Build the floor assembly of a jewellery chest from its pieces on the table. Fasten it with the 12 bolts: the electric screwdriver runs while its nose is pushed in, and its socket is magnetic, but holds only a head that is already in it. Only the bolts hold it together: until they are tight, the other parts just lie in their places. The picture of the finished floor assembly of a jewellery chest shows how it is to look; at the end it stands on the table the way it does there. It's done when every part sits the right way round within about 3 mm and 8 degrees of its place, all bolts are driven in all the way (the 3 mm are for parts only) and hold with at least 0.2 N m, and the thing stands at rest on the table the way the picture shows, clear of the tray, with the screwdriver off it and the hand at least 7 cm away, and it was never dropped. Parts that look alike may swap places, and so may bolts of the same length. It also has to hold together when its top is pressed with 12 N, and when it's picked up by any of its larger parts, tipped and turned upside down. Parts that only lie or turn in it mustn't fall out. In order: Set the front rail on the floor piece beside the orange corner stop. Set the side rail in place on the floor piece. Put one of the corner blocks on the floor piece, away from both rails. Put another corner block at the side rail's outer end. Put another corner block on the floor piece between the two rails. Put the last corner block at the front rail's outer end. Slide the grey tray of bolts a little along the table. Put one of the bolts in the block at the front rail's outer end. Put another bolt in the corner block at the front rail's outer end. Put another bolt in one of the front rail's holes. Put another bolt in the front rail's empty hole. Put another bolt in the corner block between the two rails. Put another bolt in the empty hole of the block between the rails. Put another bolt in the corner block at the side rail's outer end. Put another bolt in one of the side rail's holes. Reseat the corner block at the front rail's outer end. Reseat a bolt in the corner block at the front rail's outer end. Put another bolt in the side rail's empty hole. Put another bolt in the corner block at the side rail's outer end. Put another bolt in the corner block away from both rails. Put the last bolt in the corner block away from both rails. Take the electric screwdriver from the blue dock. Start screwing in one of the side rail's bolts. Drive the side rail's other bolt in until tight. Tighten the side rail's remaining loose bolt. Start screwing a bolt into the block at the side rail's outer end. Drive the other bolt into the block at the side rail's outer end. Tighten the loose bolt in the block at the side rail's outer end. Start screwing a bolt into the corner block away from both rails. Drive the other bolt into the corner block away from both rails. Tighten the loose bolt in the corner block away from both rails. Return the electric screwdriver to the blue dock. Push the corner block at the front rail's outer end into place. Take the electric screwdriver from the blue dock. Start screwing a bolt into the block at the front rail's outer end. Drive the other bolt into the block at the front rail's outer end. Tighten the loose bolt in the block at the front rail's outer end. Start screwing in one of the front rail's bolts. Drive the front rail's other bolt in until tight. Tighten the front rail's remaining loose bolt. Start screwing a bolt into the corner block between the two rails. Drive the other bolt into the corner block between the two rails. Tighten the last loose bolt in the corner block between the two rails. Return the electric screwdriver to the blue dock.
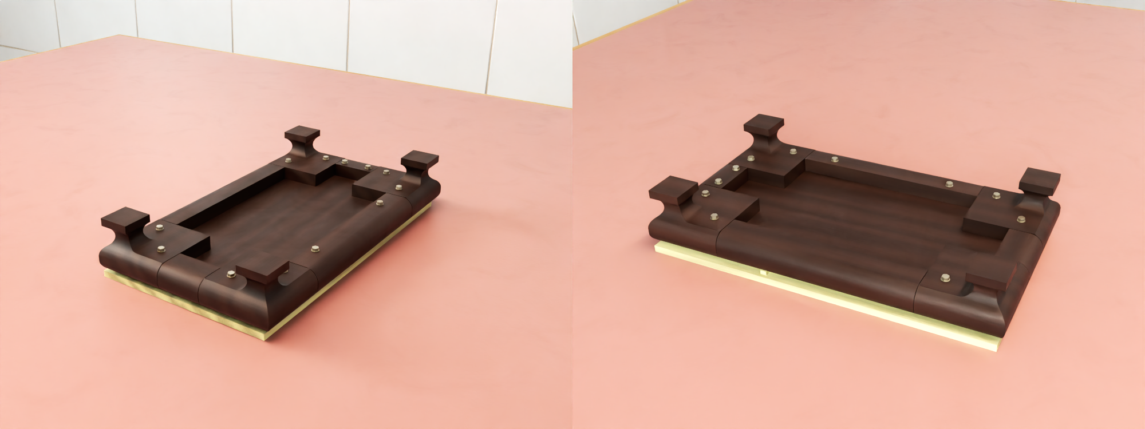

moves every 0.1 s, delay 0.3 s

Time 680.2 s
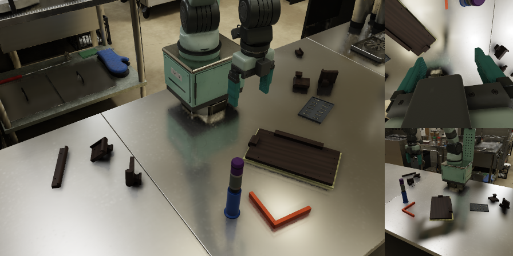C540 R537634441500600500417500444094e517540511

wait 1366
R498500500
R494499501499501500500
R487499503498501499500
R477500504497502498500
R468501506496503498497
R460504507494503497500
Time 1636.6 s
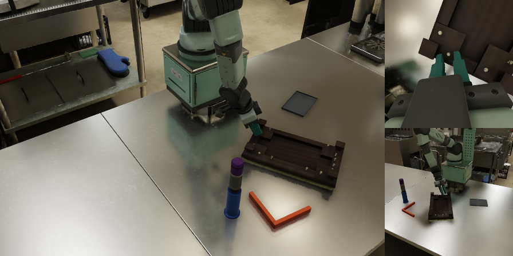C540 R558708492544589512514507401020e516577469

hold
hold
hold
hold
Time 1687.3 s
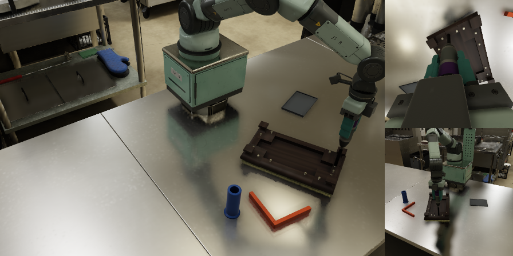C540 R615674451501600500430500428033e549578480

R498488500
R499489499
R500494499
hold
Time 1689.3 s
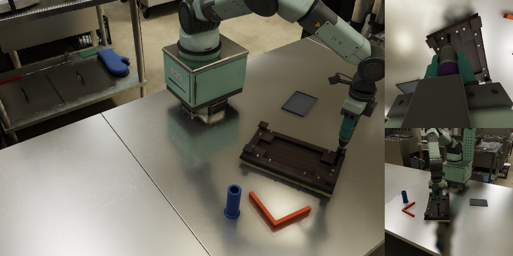C540 R615674451500600500433500425033e548578479

hold
hold
hold
hold
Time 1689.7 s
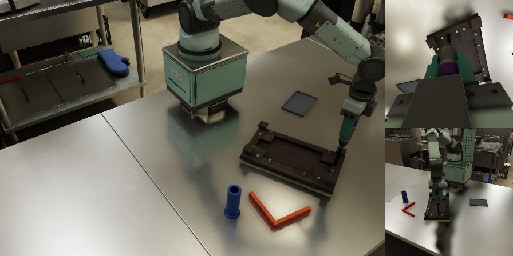C540 R615674451500600500433500425033e548578479

R499502501500498501500
R499503501500496501500
R499498501500496501500
R499489500
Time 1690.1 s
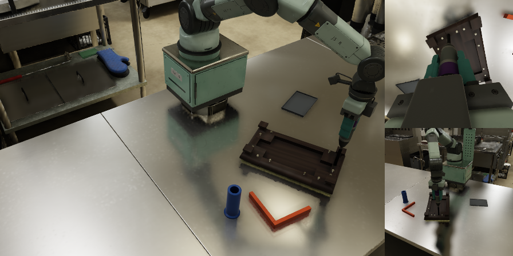C540 R615674451500600500434500425033e548578479

R499487500
hold
hold
hold
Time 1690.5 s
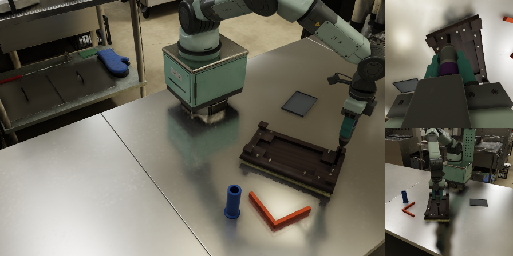C540 R615671451500600500437500423033e547577479

hold
hold
R500499500
R500500500
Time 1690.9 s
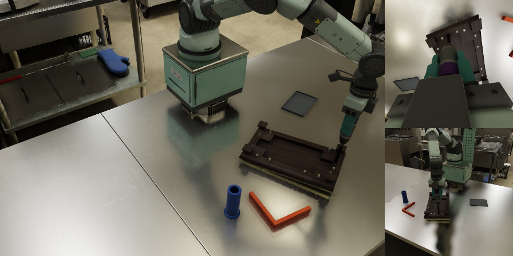C540 R615671451500600500437500423033e547577479

R500502500
R500503500500500500500
R499502500
R499501500
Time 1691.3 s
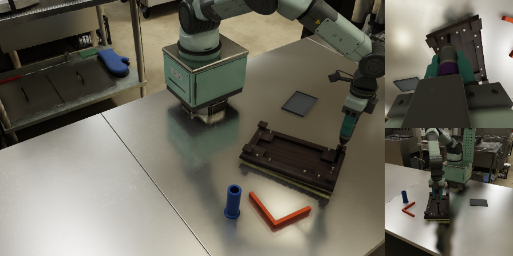C540 R615672451500600500437500422033e548578479

R500500500
R500500500
R500501500
hold
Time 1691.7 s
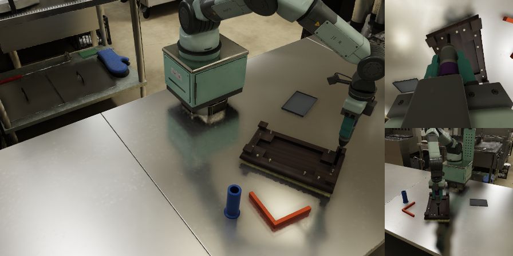C540 R615674451500600500437500423033e548578479

R499502500
hold
R499503500
hold
